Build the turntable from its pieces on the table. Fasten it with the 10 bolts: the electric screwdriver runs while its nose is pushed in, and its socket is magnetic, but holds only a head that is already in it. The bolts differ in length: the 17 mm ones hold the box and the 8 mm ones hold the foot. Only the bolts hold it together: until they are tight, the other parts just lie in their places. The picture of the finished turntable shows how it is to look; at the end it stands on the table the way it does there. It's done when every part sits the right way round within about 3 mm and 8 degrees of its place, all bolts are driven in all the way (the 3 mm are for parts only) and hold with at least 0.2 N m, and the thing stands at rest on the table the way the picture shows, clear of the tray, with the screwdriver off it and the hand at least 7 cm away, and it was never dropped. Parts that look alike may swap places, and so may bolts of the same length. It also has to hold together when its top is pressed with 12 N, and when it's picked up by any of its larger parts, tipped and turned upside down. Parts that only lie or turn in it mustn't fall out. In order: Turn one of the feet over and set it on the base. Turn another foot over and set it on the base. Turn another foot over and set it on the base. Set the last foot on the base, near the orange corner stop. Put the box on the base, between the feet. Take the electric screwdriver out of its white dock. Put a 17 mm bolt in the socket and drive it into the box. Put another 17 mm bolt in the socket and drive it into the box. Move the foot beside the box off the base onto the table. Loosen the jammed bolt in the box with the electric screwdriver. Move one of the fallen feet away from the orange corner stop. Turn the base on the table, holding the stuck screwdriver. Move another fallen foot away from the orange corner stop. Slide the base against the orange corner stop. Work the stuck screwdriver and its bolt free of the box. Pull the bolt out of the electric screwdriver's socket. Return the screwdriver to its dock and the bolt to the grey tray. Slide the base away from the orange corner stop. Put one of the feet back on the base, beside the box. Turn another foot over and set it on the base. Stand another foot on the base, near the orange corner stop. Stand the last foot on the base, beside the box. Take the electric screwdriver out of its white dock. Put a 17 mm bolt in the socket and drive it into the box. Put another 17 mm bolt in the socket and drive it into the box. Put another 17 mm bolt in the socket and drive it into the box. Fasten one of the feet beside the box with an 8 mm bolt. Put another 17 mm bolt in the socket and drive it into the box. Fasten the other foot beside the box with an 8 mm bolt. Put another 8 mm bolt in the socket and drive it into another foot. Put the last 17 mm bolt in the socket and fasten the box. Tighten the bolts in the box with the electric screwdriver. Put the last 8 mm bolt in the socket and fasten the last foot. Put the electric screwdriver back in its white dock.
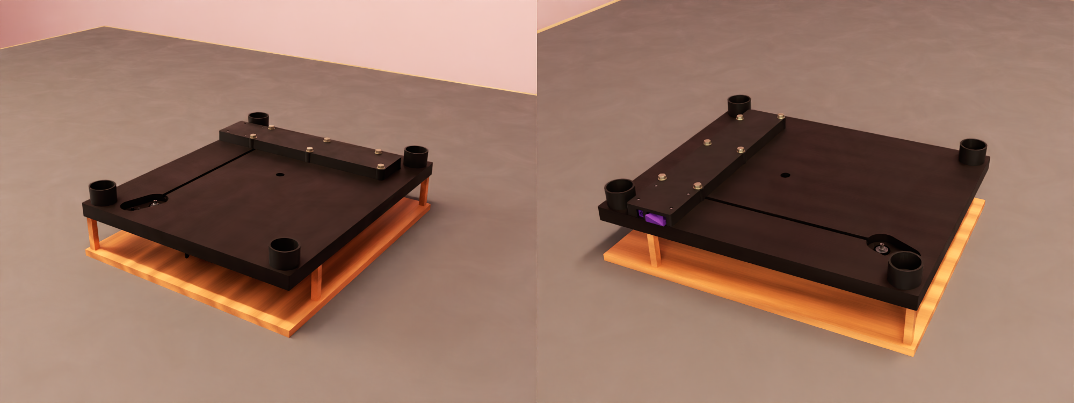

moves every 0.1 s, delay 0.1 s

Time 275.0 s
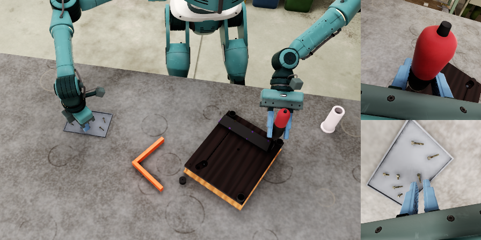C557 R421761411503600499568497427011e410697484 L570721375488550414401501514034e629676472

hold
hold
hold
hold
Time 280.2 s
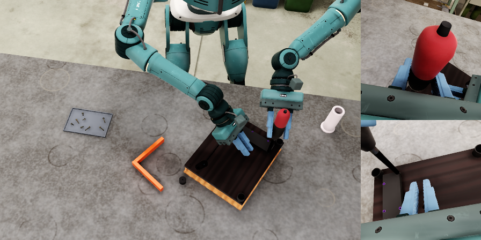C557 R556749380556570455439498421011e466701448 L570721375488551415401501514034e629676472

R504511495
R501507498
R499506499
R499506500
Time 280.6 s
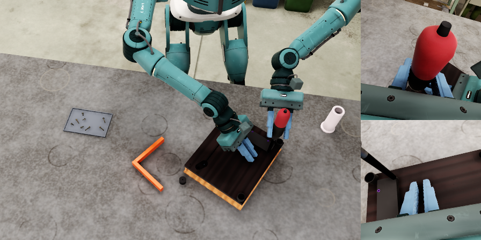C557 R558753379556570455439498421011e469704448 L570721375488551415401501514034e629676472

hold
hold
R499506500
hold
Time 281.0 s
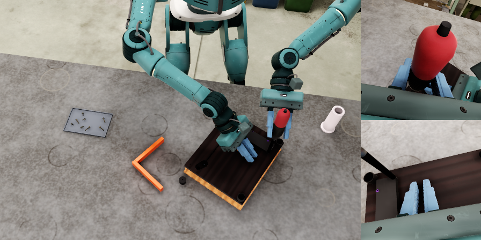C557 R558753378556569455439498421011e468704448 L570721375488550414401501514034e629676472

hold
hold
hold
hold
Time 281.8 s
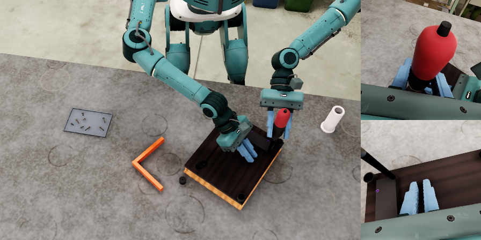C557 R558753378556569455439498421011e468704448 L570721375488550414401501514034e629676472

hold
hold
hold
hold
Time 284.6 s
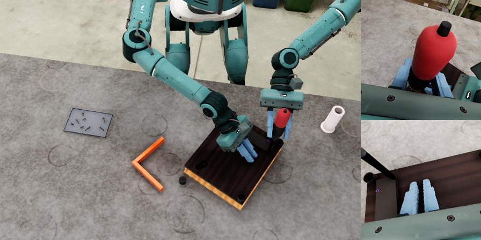C557 R558753378556569455439498421011e468704448 L570721375488551414401501514034e629676472

hold
hold
hold
hold
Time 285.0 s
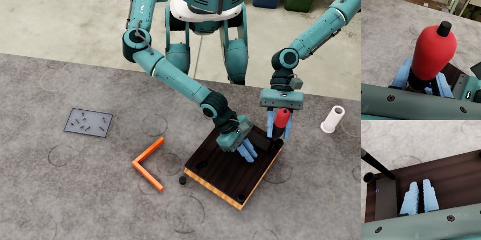C557 R558753378556569455439498421011e468704448 L570721375488551415401501514034e629676472

hold
hold
hold
R499507501
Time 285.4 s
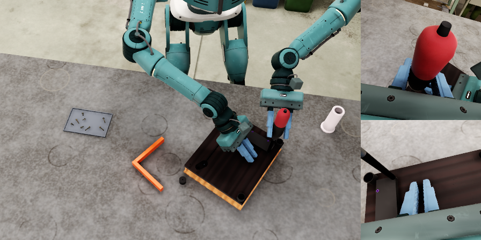C557 R558753378556569455439498421011e468704448 L570721375488551415401501514034e629676472

R500508501 L500501499
R499509501
R499510500 L501500498
R499511500
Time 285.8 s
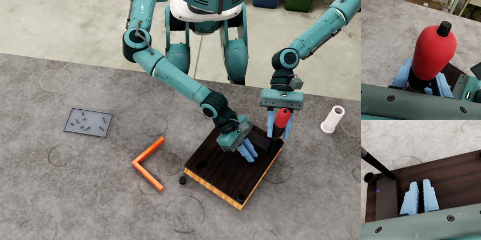C557 R558753378557568454439498421011e468704448 L570721375488551415401501514034e629676472

L501499498
hold
hold
hold
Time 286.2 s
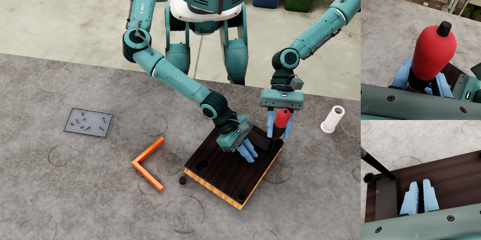C557 R558753378557568454439498421011e468704448 L570721375488551415401500514034e629676472

L500498498
L500497498
L500496498
L500495499
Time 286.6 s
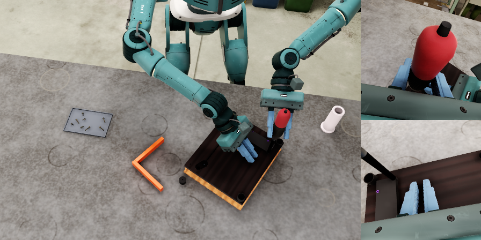C557 R558753378557568454439498421011e468704448 L570721375488551415401501514034e629676472

hold
L500493498
hold
L500492499
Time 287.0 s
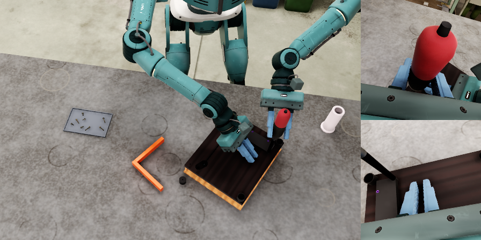C557 R558753378557568454439498421011e468704448 L570721375488551415401500514034e629676472

L499492499
hold
hold
hold
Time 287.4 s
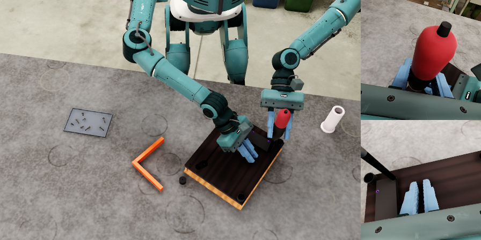C557 R558753378557568454439498421011e468704448 L570721375488552415401501514034e629676472

hold
hold
hold
hold
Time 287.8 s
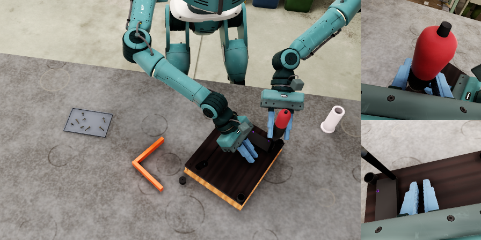C557 R558753378557568454439498421011e468704448 L570720375488552415401501514034e629676472

hold
hold
hold
hold
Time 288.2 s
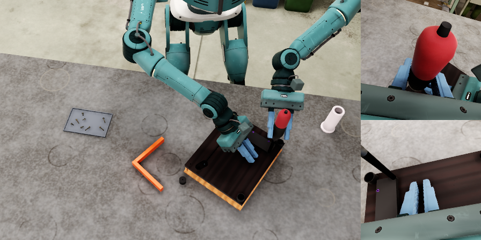C557 R558753378557568454439498421011e468704448 L570720375488552415401501514034e629676472

hold
hold
hold
hold
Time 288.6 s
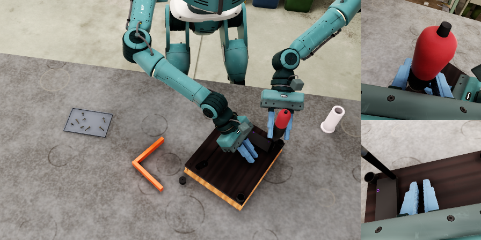C557 R558753378557568454439498421011e468704448 L570720374488551415401501514034e629676472

hold
L499493501
hold
hold
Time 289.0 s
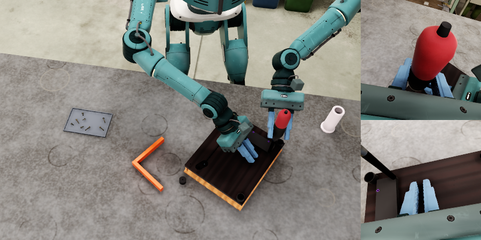C557 R558753378557568454439498421011e468704448 L570720375488551415401501514034e629676472

hold
hold
hold
hold
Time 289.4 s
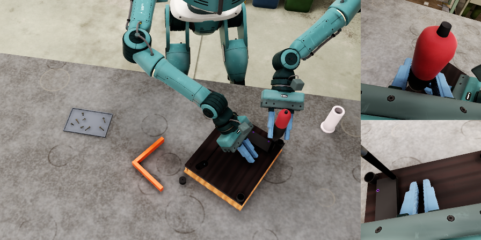C557 R558753378557568454439498421011e468704448 L570720375488551415401501514034e629676472

hold
hold
hold
hold
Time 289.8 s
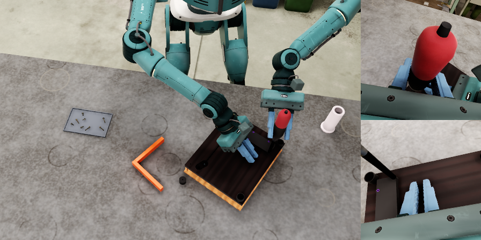C557 R558753378557568454439498421011e468704448 L570720374488551415401501514034e629676472

hold
hold
hold
hold
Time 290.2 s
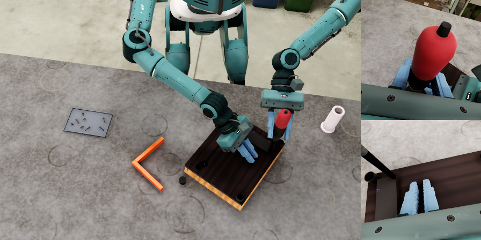C557 R558753378557568454439498421011e468704448 L570720374488551415401501514034e629676472

hold
hold
hold
hold
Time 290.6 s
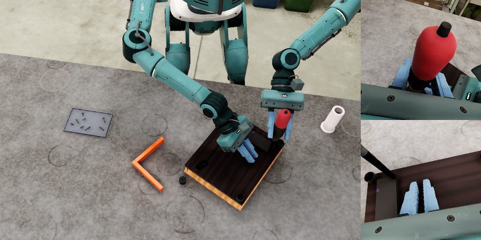C557 R558753378557568454439498421011e468704448 L570720374488551415401501514034e629676472

hold
hold
hold
hold
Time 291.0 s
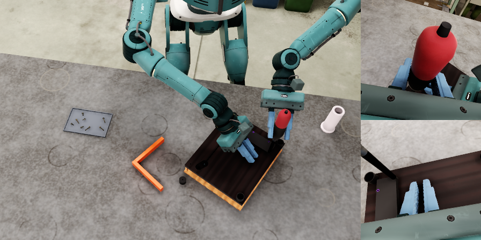C557 R558753378557568454439498421011e468704448 L570720375488551415401501514034e629676472

hold
hold
hold
hold
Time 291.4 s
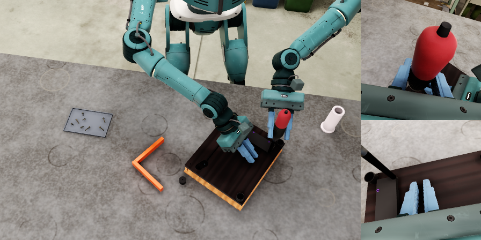C557 R558753378557568454439498421011e468704448 L570720375488551415401501514034e629676472

hold
hold
hold
hold
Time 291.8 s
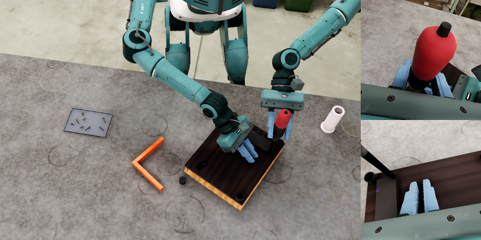C557 R558753378557568454439498421011e468704448 L570720374488551415401501514034e629676472

hold
hold
hold
hold
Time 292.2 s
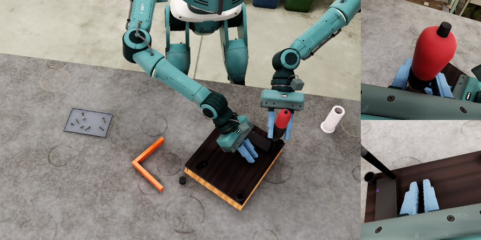C557 R558753378557568454439498421011e468704448 L570720374488551415401501514034e629676472

hold
hold
hold
hold
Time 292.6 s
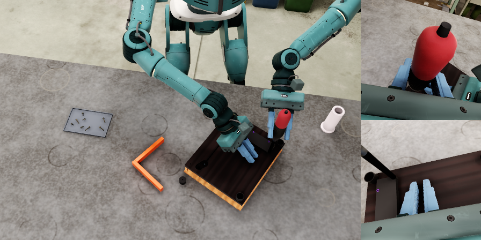C557 R558753378557568454439498421011e468704448 L570720374488551415401501514034e629676472

hold
hold
hold
hold
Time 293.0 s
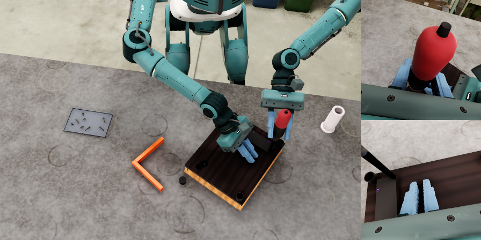C557 R558753378557568454439498421011e468704448 L570720374488551415401501514034e629676472

hold
hold
hold
hold
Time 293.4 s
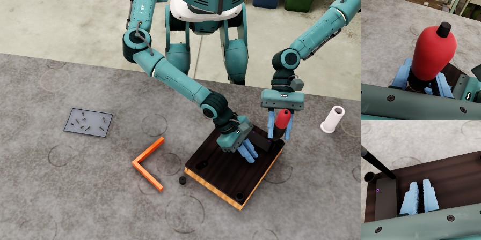C557 R558753378557568454439498421011e468704448 L570720375488551415401501514034e629676472

hold
hold
hold
hold
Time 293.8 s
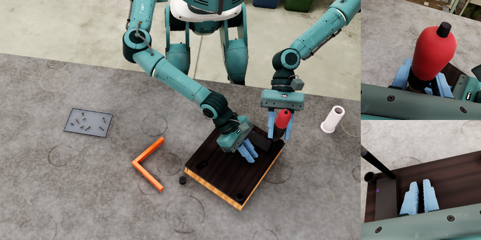C557 R558753378557568454439498421011e468704448 L570720375488551415401501514034e629676472

hold
L497493500500500500500
L496494499501500500500
L497495498502500500500
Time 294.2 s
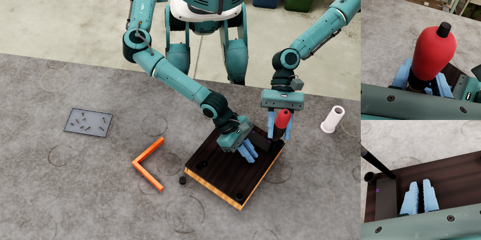C557 R558752378557568454439498421011e468704448 L570720374489552415401501514034e629676472

L498496497504500501500
L501497498503500504500
L504498500501500506500
R498514502 L505497502499500507500
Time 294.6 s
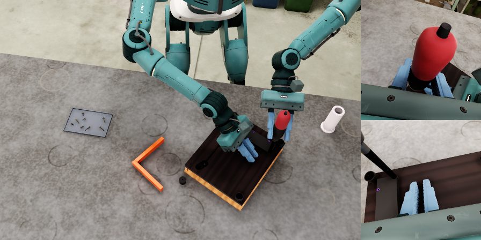C557 R558752378557568454439498421011e468704448 L570720374488554417401501514034e629676472

L503495503497500506500
L501493505496500505500
L500493506495500503500
L497493507495500501500
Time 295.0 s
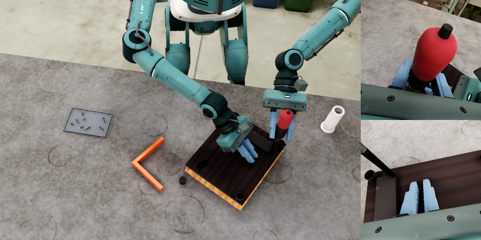C557 R558753378557568454439498421011e468704448 L572720374487551415401498514035e631677473

L495493506495500500500e501499501
L493494504496500498500
L491495502498500497500
L491497499501501497500
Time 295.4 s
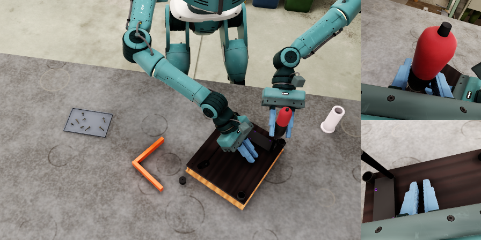C557 R558752378557568454439498421011e468704448 L571720376489547413401501513035e631677473

L491497497503501497500
L492498496504501498500
L494499496505501500500
L497500496505501502500
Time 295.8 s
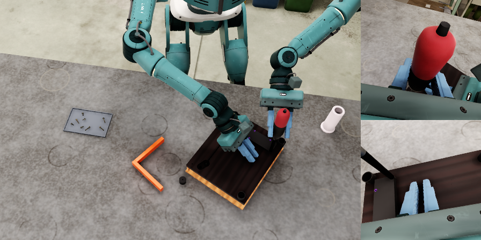C557 R558752378558568454439498421011e468704448 L570719374491551415401505513034e627675472

L499501496504501504500
L501501497503500506500
L503501499502500507500
L503500500500500507500
